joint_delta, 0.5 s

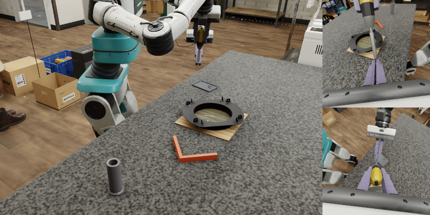R joints 78 44 -60 111 -78 86 -24, 420 -74 1050, 0 50 -87, 100 0 0, 29. L joints 78 48 -94 109 -70 41 -45, 421 14 916, -1 -74 -68, -100 0 1, 3. Torso joints 373. Base. Camera 377 -1290 1400, -9 87 -49, 99 10 0

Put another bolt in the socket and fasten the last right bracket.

R500501500500501499500490 L507496502505498500512497 B500500500
